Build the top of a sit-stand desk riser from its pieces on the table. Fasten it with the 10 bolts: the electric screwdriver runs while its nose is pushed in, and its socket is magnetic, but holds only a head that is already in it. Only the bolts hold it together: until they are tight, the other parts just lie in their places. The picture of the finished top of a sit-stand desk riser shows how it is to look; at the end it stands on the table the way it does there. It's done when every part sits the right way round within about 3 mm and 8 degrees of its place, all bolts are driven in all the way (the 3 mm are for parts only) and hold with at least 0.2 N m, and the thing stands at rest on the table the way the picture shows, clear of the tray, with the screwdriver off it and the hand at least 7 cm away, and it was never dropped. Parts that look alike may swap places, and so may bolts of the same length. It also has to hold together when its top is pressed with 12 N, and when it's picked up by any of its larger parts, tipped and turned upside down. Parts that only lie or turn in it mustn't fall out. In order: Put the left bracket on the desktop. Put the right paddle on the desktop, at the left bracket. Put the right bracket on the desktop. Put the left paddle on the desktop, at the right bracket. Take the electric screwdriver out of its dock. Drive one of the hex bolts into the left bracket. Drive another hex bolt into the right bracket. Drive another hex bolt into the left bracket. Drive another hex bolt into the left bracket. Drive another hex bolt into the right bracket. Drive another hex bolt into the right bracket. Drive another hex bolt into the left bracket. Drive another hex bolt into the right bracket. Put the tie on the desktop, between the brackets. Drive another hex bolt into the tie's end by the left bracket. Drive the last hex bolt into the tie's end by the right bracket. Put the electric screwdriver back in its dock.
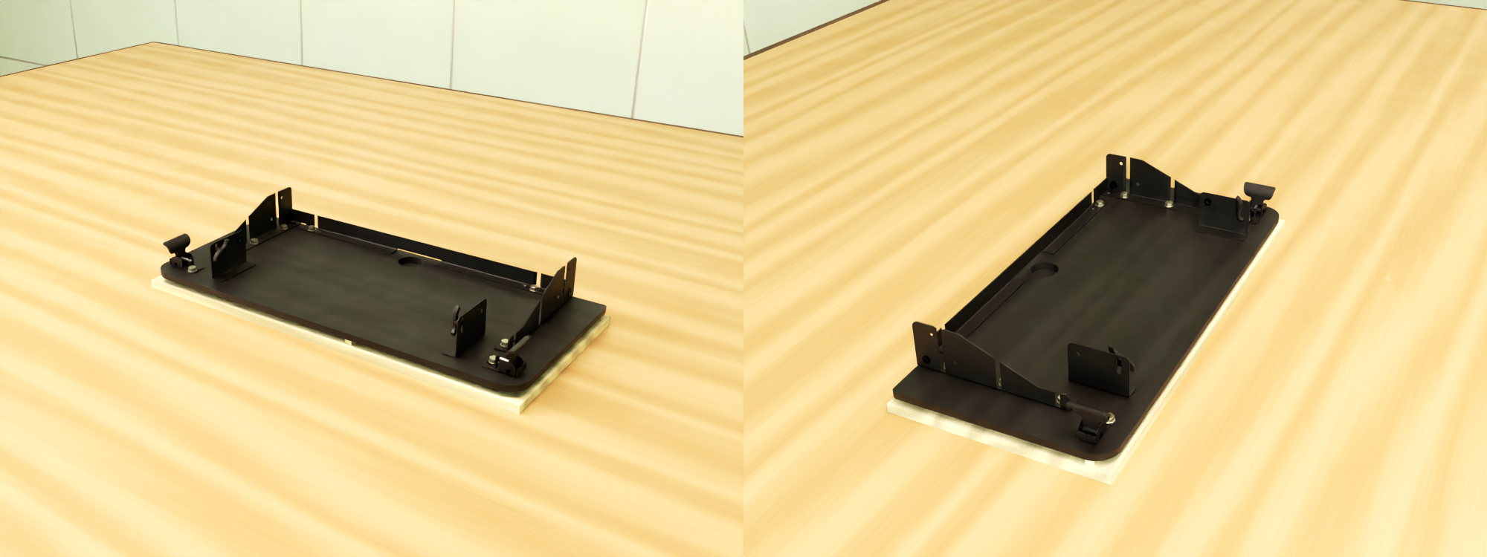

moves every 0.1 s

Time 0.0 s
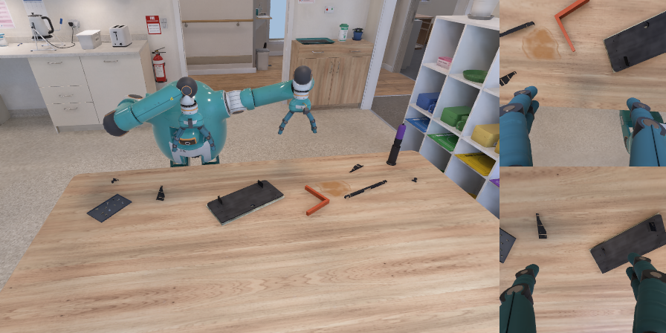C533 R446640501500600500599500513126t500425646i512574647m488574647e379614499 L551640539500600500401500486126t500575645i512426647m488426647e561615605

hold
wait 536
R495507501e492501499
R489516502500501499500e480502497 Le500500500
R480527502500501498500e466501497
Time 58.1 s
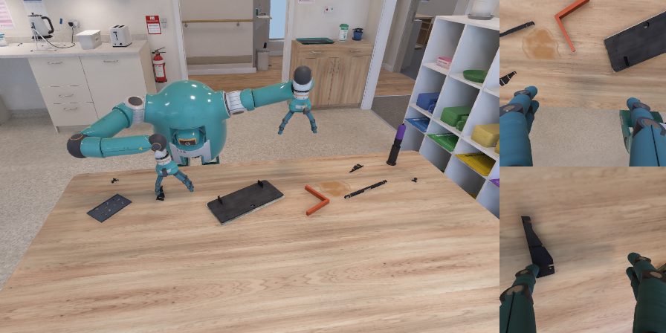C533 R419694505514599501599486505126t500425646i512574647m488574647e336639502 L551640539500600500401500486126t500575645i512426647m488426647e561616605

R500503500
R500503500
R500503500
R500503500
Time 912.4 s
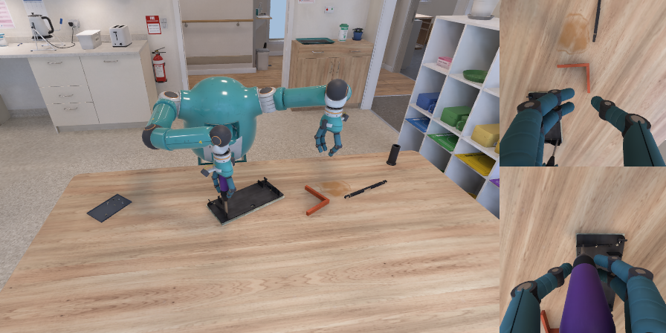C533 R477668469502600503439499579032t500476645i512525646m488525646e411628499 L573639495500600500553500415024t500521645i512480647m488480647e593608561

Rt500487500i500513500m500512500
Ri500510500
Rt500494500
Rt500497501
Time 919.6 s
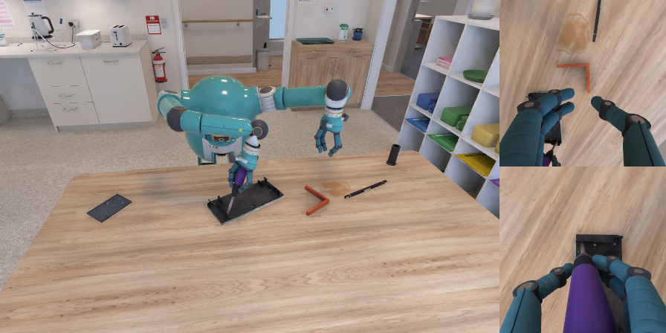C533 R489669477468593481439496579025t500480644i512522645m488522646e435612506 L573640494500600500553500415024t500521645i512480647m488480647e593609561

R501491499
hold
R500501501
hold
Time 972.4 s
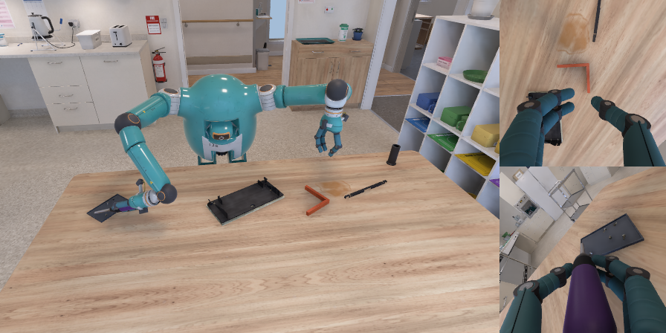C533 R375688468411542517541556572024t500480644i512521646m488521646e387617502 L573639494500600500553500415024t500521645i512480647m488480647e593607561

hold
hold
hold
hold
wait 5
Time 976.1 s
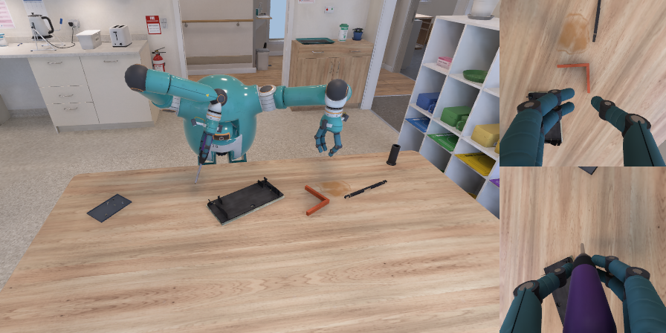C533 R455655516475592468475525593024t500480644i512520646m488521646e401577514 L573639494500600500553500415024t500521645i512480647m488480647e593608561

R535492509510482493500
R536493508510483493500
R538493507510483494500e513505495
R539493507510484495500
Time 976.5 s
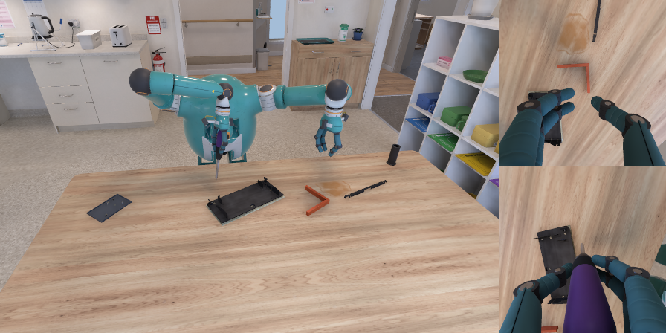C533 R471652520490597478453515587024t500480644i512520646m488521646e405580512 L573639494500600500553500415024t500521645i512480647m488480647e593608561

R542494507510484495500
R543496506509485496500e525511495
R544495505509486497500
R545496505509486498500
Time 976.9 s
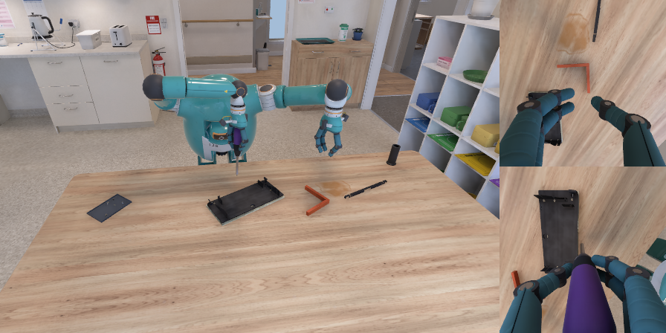C533 R490650523498600491436506576024t500480644i512520646m488521646e417584510 L573639494500600500553500415024t500521645i512480647m488480647e593607561

R546498505508487498500e537512501
R548501506507488498500
R548507507507489498500
R543515506506491499500e539519507
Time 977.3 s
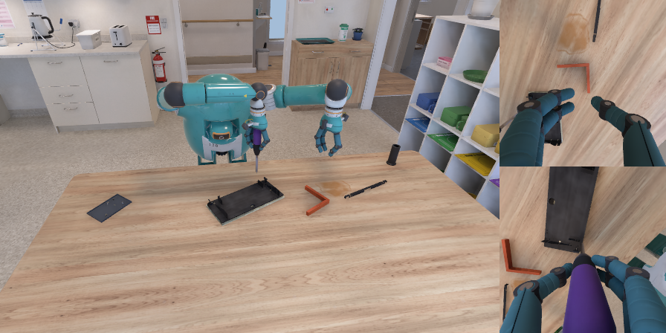C533 R510652526501600503423499564024t500480644i512520646m488521646e434591511 L573639495500600500553500415024t500521645i512480647m488480647e593607561

R527522503504494500500
R512525501502497499500
R503521500
R500514500
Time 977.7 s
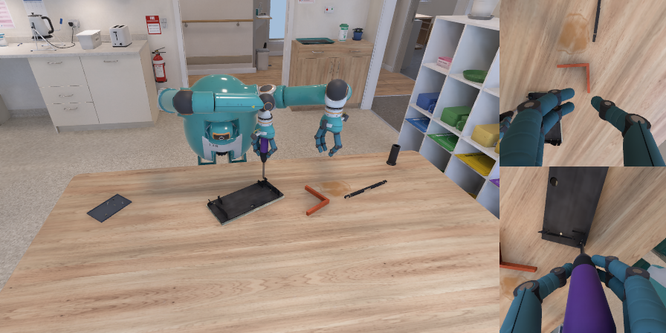C533 R516662526501600506421497561024t500480644i512520646m488521646e441598512 L573639494500600500553500415024t500521645i512480647m488480647e593608561

hold
R500501500
hold
hold
hold
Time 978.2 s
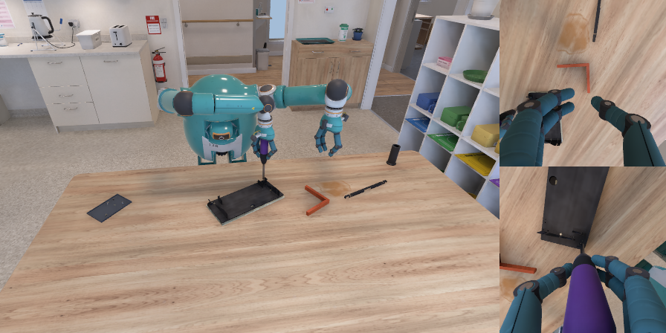C533 R516663526501600506421498561024t500480644i512520646m488521646e441599512 L573639494500600500553500415024t500521645i512480647m488480647e593607561

hold
hold
hold
hold
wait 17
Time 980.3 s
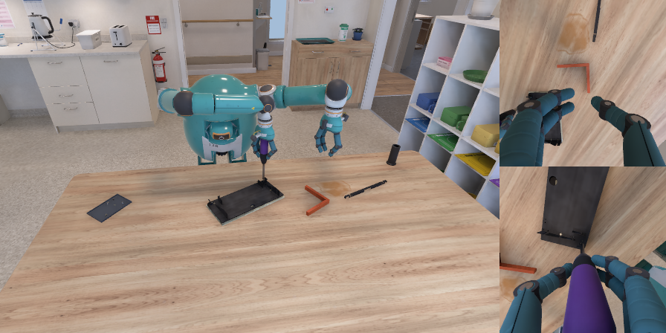C533 R516663526501600506421498561024t500480644i512520646m488521646e441599512 L573639494500600500553500415024t500521645i512480647m488480647e593607561

hold
hold
hold
hold
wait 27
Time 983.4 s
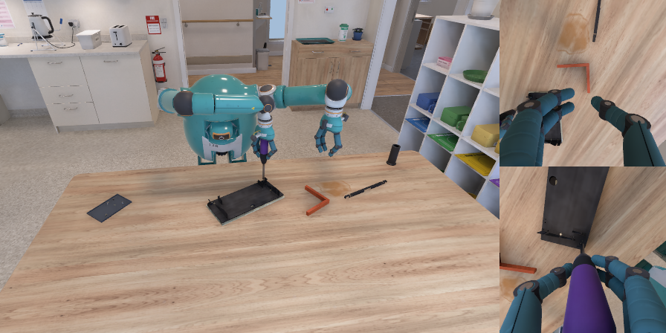C533 R516663526501600506421498561024t500480644i512520646m488521646e441599512 L573639494500600500553500415024t500521645i512480647m488480647e593607561

hold
hold
hold
hold
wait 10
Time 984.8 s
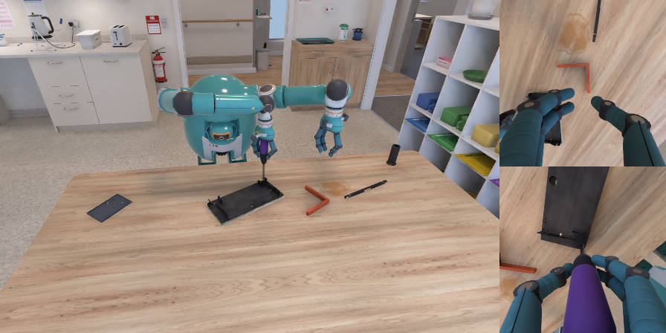C533 R516663526501600506421498561024t500480644i512520646m488521646e441599512 L573639494500600500553500415024t500521645i512480647m488480647e593607561

hold
hold
Ri500479492
hold
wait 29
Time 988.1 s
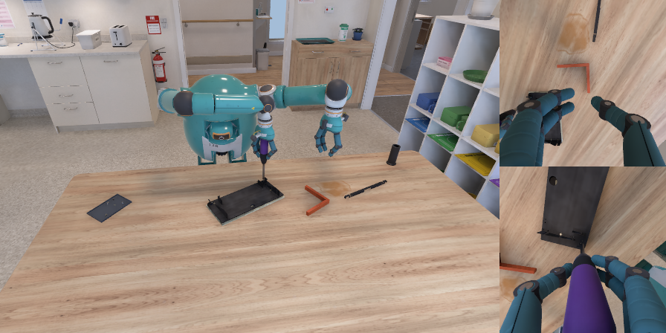C533 R516663526501600506421498561024t500480644i512520646m488521646e441599512 L573639494500600500553500415024t500521645i512480647m488480647e593607561

hold
hold
hold
hold
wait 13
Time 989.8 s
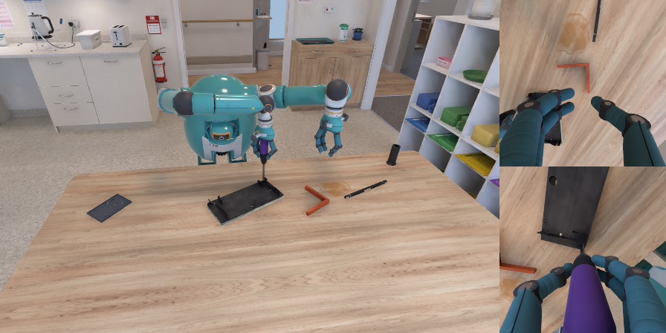C533 R516663526501600506421498561024t500480644i512520646m488521646e441599512 L573639494500600500553500415024t500521645i512480647m488480647e593607561

hold
hold
hold
hold
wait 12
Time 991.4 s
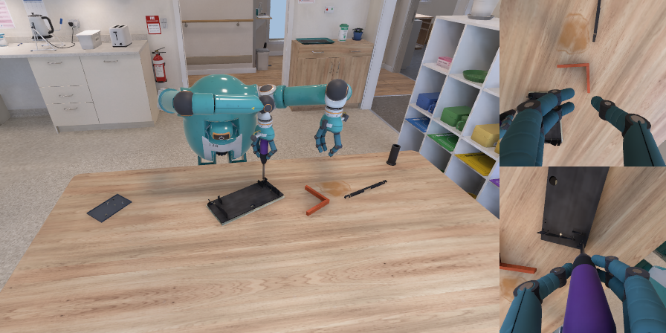C533 R516663526501600506421498561024t500480644i512520646m488521646e441599512 L573639494500600500553500415024t500521645i512480647m488480647e593607561

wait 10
Rm500475489
hold
hold
hold
hold
hold
hold
hold
hold
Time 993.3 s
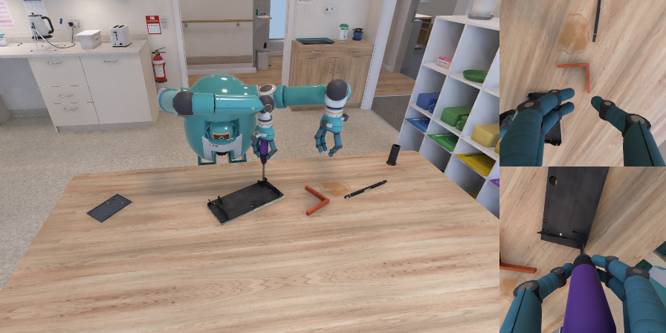C533 R516663526501600506421498561024t500480644i512520646m488521646e441599512 L573639494500600500553500415024t500521645i512480647m488480647e593607561

hold
hold
hold
hold
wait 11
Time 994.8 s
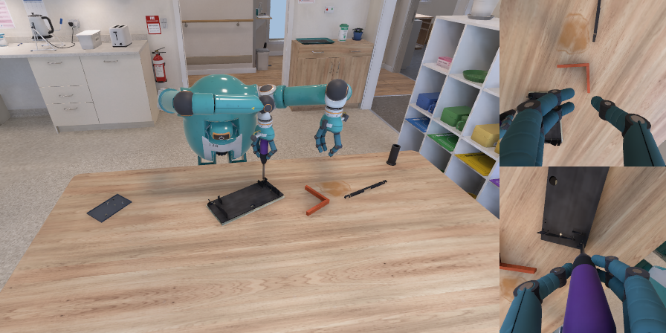C533 R516663526501600506421498561024t500480644i512520646m488521646e441599512 L573639494500600500553500415024t500521645i512480647m488480647e593607561

hold
hold
hold
hold
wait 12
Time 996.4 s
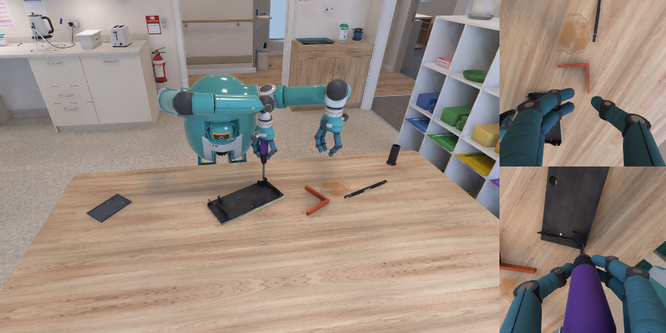C533 R516663526501600506421498561024t500480644i512520646m488521646e441599512 L573639494500600500553500415024t500521645i512480647m488480647e593607561

hold
hold
hold
hold
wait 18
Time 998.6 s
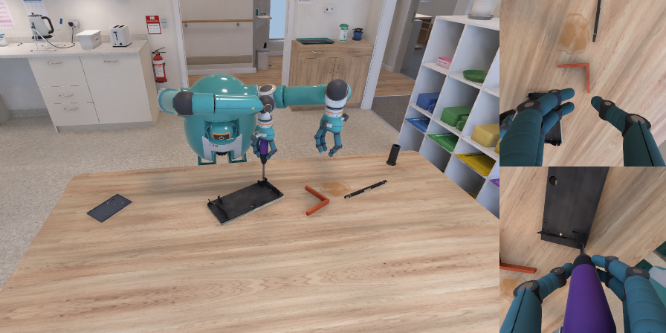C533 R516663526501600506421498561024t500480644i512520646m488521646e441599512 L573639494500600500553500415024t500521645i512480647m488480647e593607561

hold
hold
hold
hold
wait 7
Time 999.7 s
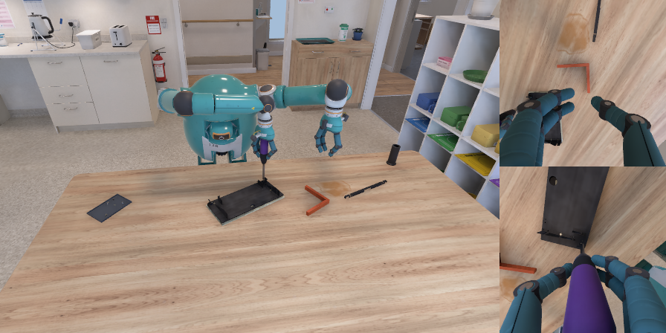C533 R516663526501600506421498561024t500480644i512520646m488521646e441599512 L573639494500600500553500415024t500521645i512480647m488480647e593607561

hold
hold
hold
hold
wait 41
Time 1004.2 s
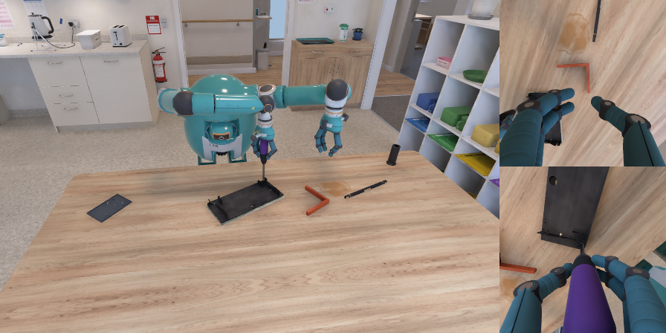C533 R516663526501600506421498561024t500480644i512520646m488521646e441599512 L573639494500600500553500415024t500521645i512480647m488480647e593607561

hold
hold
hold
hold
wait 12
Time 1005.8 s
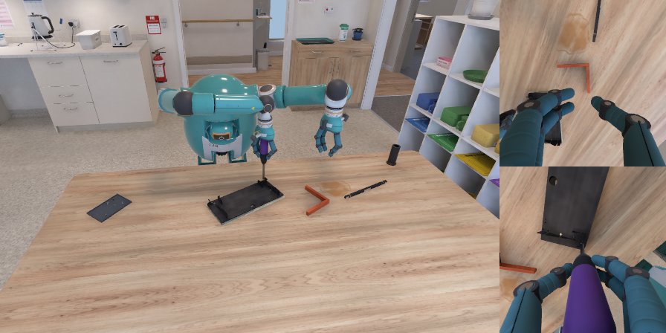C533 R516663526501600506421498561024t500480644i512520646m488521646e441599512 L573639494500600500553500415024t500521645i512480647m488480647e593607561

hold
hold
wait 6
R499500500
R498501499
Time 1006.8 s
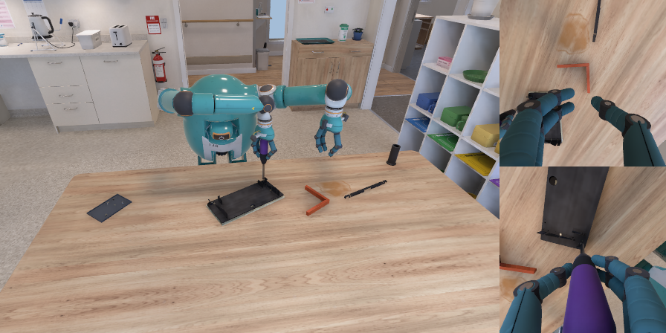C533 R515663526501600506421498561024t500480644i512520646m488521646e441599511 L573639494500600500553500415024t500521645i512480647m488480647e593607561

R497502498500500501500
R497503498
R498503500
R500503500e500498501
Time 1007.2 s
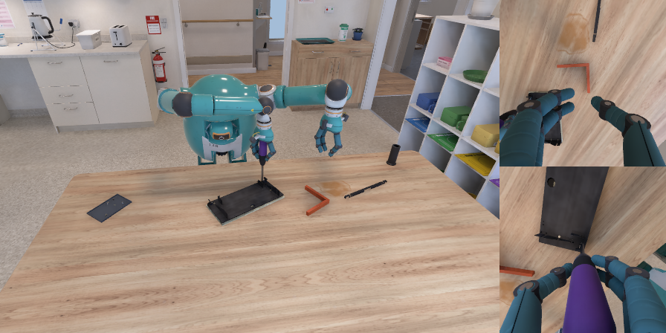C533 R514665526500600506421497561024t500480644i512520646m488521646e441600511 L573639494500600500553500415024t500521645i512480647m488480647e593608561

R500503500
R500502500
R500501500
R500502500
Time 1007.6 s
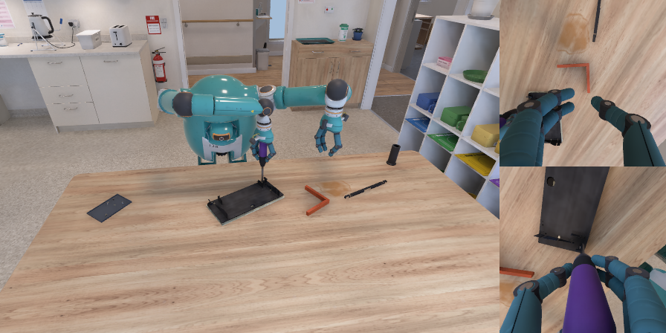C533 R514666526500600506421497561024t500480644i512520646m488521646e441600511 L573639494500600500553500415024t500521645i512480647m488480647e593608561

hold
R500500500
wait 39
R500500501
R500503500
R500506500
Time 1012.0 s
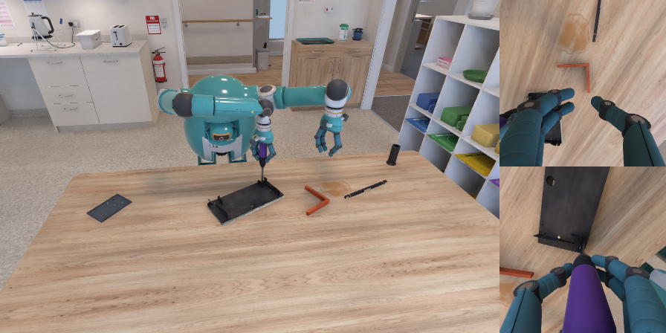C533 R514667526501600506421497561024t500480644i512520646m488521646e441601511 L573639495500600500553500415024t500521645i512480647m488480647e593608561

hold
hold
hold
hold
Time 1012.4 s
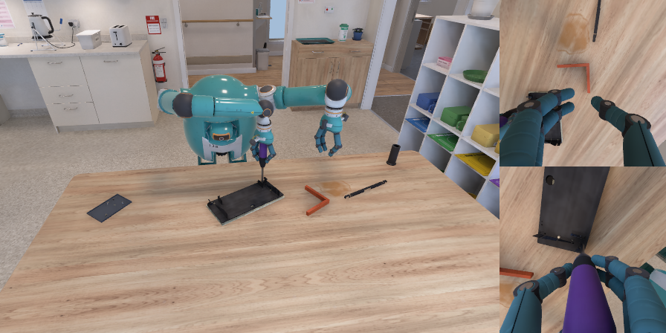C533 R515668526501600506421497561024t500480644i512520646m488521646e441601511 L573639495500600500553500415024t500521645i512480647m488480647e593608561

hold
hold
hold
hold
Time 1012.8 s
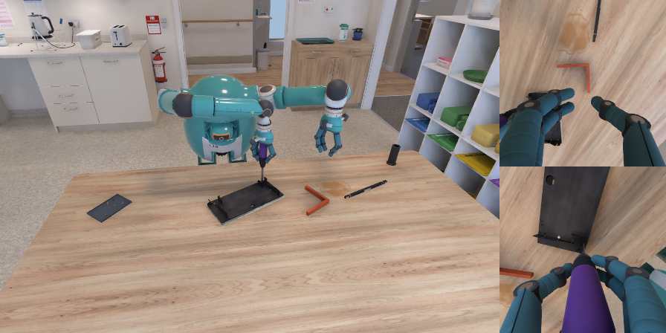C533 R514668526501600506421497561024t500480644i512520646m488521646e441601511 L573639495500600500553500415024t500521645i512480647m488480647e593608561

hold
hold
Rt500528486
R499504500
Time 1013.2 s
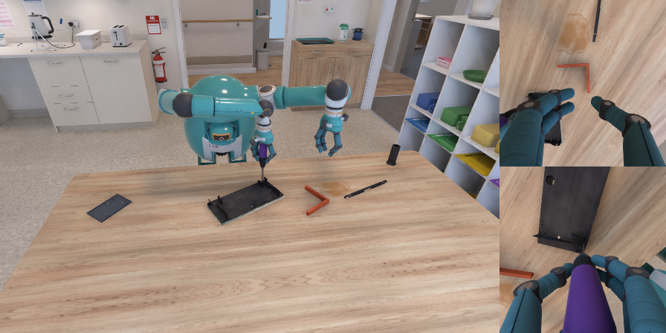C533 R515668526501600505421497561024t500480644i512520646m488521646e441601511 L573639495500600500553500415024t500521645i512480647m488480647e593608561

R499509500
R500516500
R500515500t500527487
Rt500527487i500478492m500477492
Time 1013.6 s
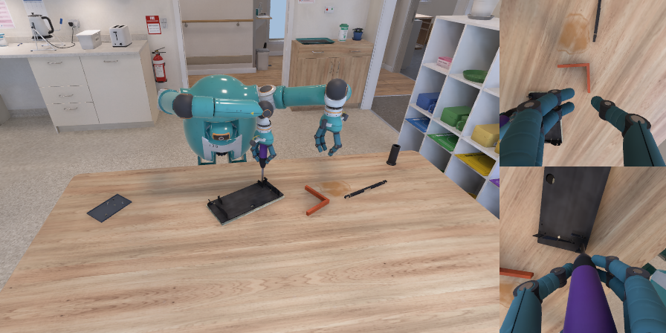C533 R515669526501600505421498561024t500480644i512520645m488522645e441602511 L573639495500600500553500415024t500521645i512480647m488480647e593608561

R498514500500500501500
hold
hold
hold
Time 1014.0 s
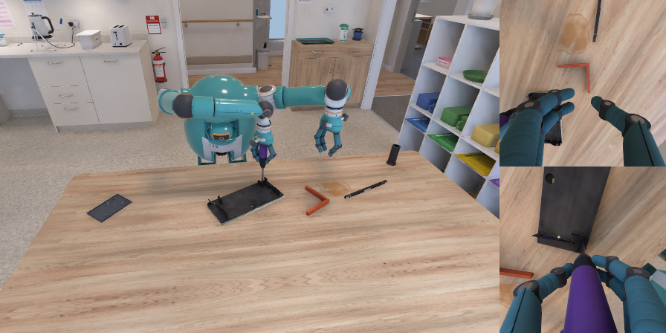C533 R515669526501600505421498561024t500480644i512520645m488522645e441602511 L573639495500600500553500415024t500521645i512480647m488480647e593608561

hold
hold
hold
hold
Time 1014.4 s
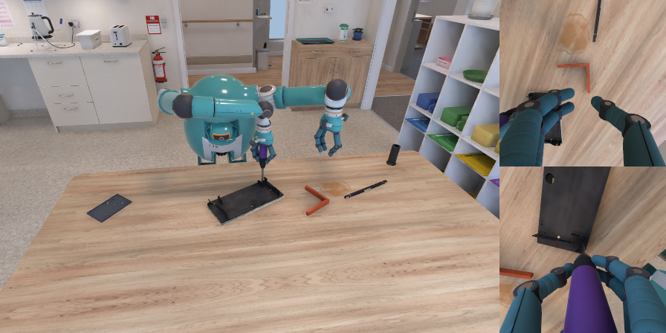C533 R515669526501600505421498561024t500480644i512520645m488522645e441602511 L573639495500600500553500415024t500521645i512480647m488480647e593608561

hold
hold
hold
hold
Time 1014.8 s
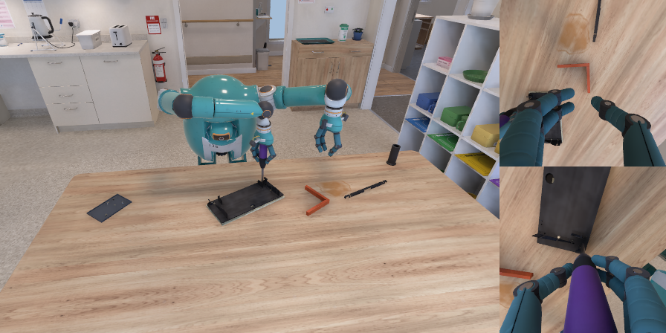C533 R515669526501600505421498561024t500480644i512520645m488522645e441602511 L573639495500600500553500415024t500521645i512480647m488480647e593608561

hold
hold
hold
hold
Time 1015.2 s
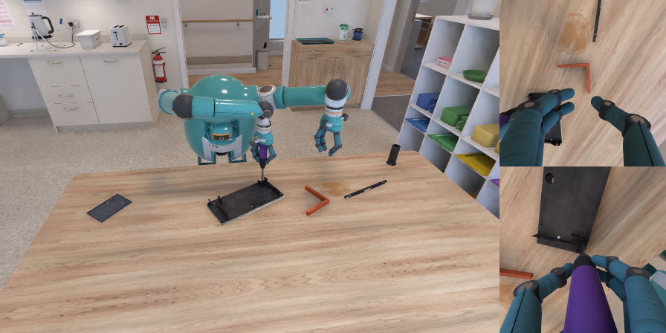C533 R515669526501600505421498561024t500480644i512520645m488522645e441602511 L573639495500600500553500415024t500521645i512480647m488480647e593608561

hold
hold
hold
hold
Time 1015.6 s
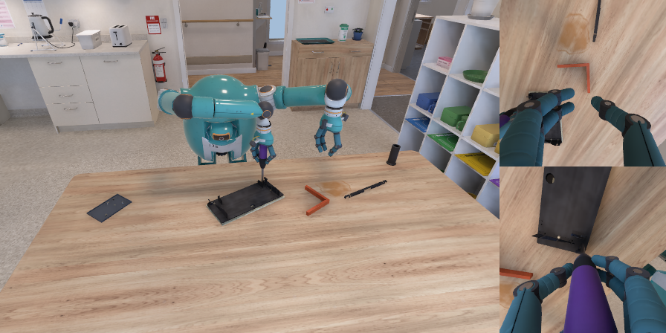C533 R515669526501600505420498561024t500480644i512520645m488522645e441602510 L573639495500600500553500415024t500521645i512480647m488480647e593608561

hold
hold
hold
hold
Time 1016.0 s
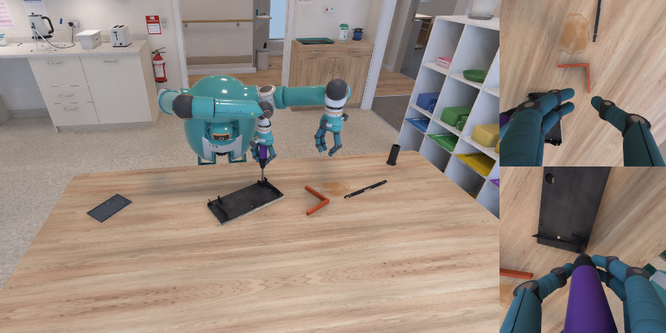C533 R515669526501600505421498561024t500480644i512520645m488522645e441602511 L573639495500600500553500415024t500521645i512480647m488480647e593608561

R499511500
R499509500
R499507500
R499504500
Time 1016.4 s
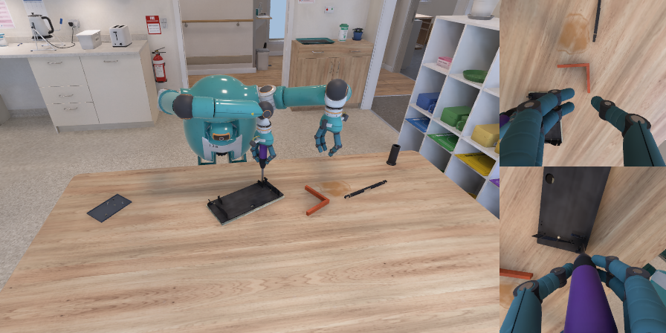C533 R515669526501600505421498561024t500480644i512520645m488522646e441602511 L573639495500600500553500415024t500521645i512480647m488480647e593608561

R498501500500500500500
R496499502498500497500i500478491m500476491
R492500503497500494500
R487502505495500491500e477491493
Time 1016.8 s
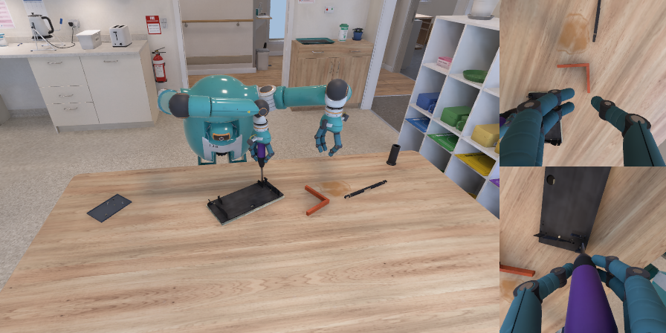C533 R513668527507600502421504561024t500480644i512521646m488522646e438601509 L573639495500600500553500415024t500521645i512480647m488480647e593608561

R484504507494500488500
R482506508493500487500
R482507508493500486500
R482506509493500486500
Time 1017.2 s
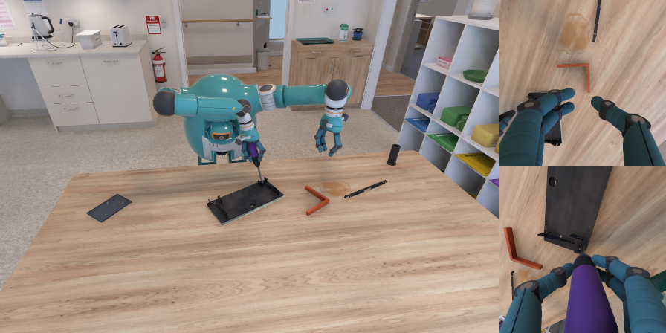C533 R506669530527596492424527559024t500480644i512521646m488522646e425597506 L573639495500600500553500415024t500521645i512480647m488480647e593607561

R483505508494500488500e476496497
R490503505497500493500
R497499502
R499495501i500477491
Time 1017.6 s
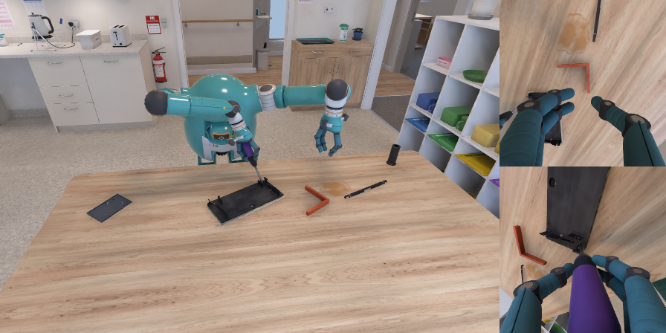C533 R502670532536593488427536558024t500480644i512521646m488522646e418596505 L573639494500600500553500415024t500521645i512480647m488480647e593607561

R499492500
R499493500
R499495500
hold
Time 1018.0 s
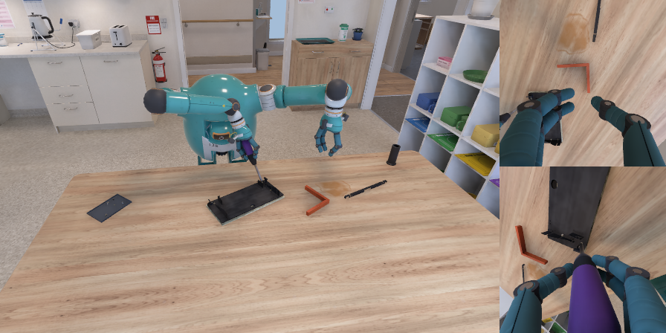C533 R502668532536593488427536558024t500480644i512521646m488522646e417595505 L573639494500600500553500415024t500521645i512480647m488480647e593607561

hold
hold
hold
hold
hold
hold
hold
hold
hold
hold
hold
hold
hold
hold
hold
hold
hold
hold
hold
hold
hold
hold
hold
hold
hold
hold
hold
hold
hold
hold
hold
Rt500526487
Ri500477490
hold
hold
hold
hold
hold
hold
hold
hold
hold
hold
hold
hold
hold
Rm500475490
hold
hold
hold
hold
hold
hold
hold
hold
Rt500526488
hold
hold
hold
hold
hold
hold
hold
hold
hold
hold
hold
hold
hold
hold
hold
hold
hold
hold
hold
hold
hold
hold
hold
hold
hold
hold
hold
hold
hold
hold
hold
hold
hold
hold
Ri500476490
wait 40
Rt500525489
hold
hold
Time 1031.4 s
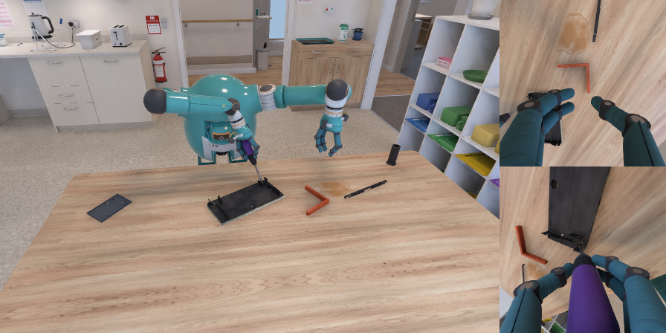C533 R502668532536593488427536558024t500480644i512520646m488522646e417595505 L573639494500600500553500415024t500521645i512480647m488480647e593607561

Rt500526488
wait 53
R500498500
R500489501
R499478501
R489473500500506501500
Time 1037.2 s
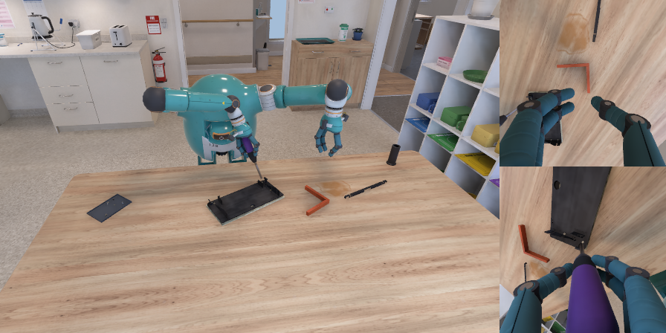C533 R502663532536593488427536558024t500480644i512520646m488522646e416593506 L573639494500600500553500415024t500521645i512480647m488480647e593607561

R476473499501513502500e479478508
R465481498501517502500
R460490497502520502500
R459496496502523502500e472488507
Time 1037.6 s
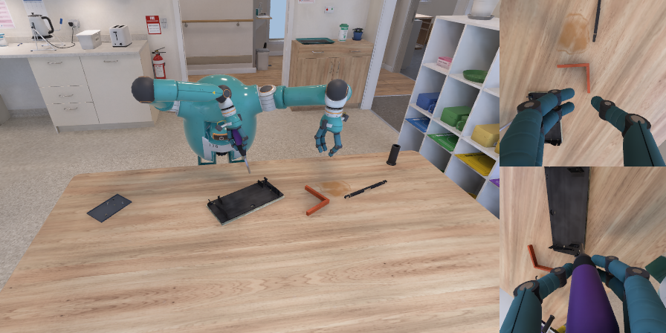C533 R488655531530594482442533574024t500480644i512520646m488522646e405585509 L573639495500600500553500415024t500521645i512480647m488480647e593608561

R459499495503525503500
R459500495503526503500
R459500494503528502500e473493508
R461500492504529502500
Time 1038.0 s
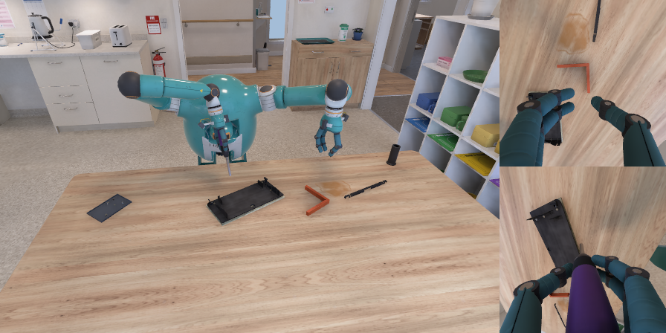C533 R470655528519595476474528592024t500480644i512520646m488522646e393582512 L573639494500600500553500415024t500521645i512480647m488480647e593608561

R462500490504530502500
R461501489505532502500e471499510
R462501487505533501500
R460501486504533500500
